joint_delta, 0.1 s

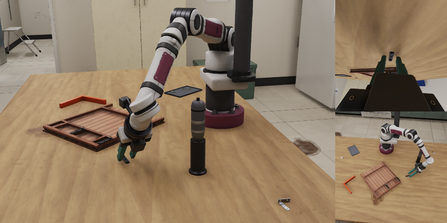R joints -55 68 65 -58 91 -63, 341 272 781, 19 -61 -77, 95 30 0, 26. Camera 360 1285 1254, -13 -94 -33, -99 14 -2

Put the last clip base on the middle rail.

R541416613612341523500
